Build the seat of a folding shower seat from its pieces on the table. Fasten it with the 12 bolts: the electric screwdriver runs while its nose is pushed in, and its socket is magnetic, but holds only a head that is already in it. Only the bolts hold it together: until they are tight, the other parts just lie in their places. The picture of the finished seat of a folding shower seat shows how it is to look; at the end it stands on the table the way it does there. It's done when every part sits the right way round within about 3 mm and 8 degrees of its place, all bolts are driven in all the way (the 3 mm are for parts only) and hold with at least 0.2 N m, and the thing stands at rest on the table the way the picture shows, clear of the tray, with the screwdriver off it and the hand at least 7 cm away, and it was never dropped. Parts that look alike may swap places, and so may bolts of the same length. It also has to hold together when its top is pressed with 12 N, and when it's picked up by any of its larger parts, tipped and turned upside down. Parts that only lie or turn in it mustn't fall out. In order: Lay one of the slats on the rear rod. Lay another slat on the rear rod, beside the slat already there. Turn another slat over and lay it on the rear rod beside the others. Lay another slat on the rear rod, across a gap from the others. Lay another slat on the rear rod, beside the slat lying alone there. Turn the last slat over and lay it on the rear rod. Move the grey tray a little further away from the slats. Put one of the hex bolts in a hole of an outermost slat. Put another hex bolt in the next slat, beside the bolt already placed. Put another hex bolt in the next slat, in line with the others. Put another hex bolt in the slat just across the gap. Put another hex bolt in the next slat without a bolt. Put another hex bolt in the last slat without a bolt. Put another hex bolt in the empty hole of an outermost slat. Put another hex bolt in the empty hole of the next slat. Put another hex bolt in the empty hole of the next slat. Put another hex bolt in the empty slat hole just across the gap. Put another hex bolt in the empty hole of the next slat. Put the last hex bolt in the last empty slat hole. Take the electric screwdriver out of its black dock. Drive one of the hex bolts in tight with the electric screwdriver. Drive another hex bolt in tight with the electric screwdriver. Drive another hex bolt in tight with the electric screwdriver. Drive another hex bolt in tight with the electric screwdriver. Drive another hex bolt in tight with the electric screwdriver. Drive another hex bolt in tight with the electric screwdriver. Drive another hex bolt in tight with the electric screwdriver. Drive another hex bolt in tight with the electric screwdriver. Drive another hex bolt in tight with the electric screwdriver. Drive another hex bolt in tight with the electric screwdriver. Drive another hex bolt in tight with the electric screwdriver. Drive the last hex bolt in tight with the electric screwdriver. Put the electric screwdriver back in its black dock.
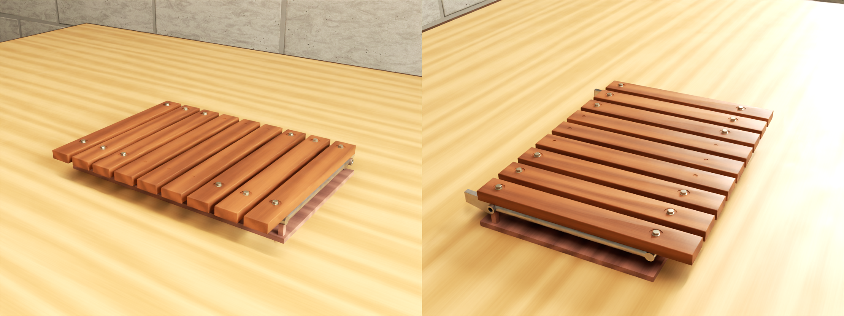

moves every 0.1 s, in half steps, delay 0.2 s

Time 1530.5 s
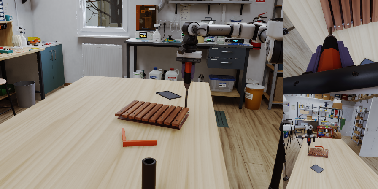C517 R553572561500600500407500537030e642517579

R500504500
R500506500
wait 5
R500506500
hold
hold
hold
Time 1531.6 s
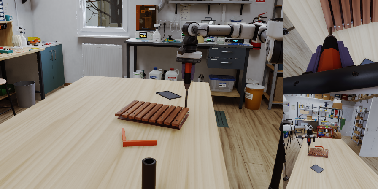C517 R553572561500600500407500537030e642517579

hold
R500506500
hold
hold
Re502512501
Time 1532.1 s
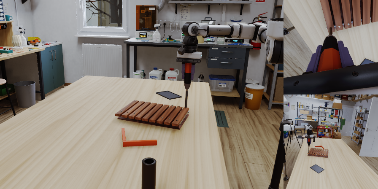C517 R553573561500600500407500537030e642517579

hold
hold
R500506500
hold
R500506500
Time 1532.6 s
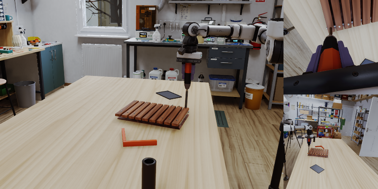C517 R553573561500600500407500537030e642518579

hold
hold
R498506499
hold
hold
